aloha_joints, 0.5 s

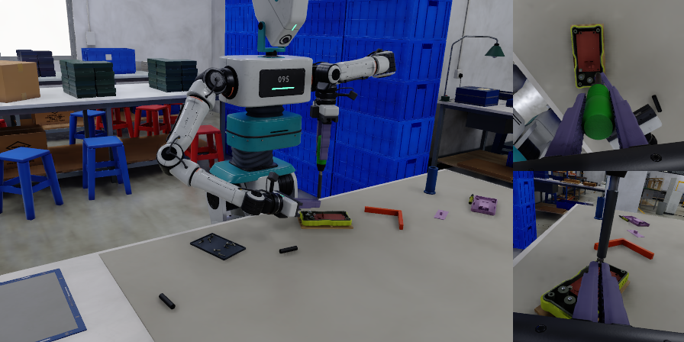R joints 22 42 -52 88 -48 52 -102, 391 -30 848, 0 98 -20, 100 0 0, 3. L joints 105 11 -95 98 -76 85 -30, 391 -18 1017, 0 0 -100, 90 -43 0, 32. Torso joints 393. Base. Camera 1413 -984 1401, -78 54 -31, 56 83 3
[1.827, 0.188, -1.665, 1.703, -1.327, 1.492, -0.521, 0.25, 0.385, 0.732, -0.907, 1.539, -0.830, 0.915, -1.776, 0.02, 0.393, 0.000, 0.000, 0.000]

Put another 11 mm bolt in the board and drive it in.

[1.858, 0.187, -1.700, 1.712, -1.306, 1.456, 0.047, 0.00, 0.387, 0.732, -0.908, 1.543, -0.830, 0.913, -1.772, 0.02, 0.393, 0.000, 0.000, 0.000]
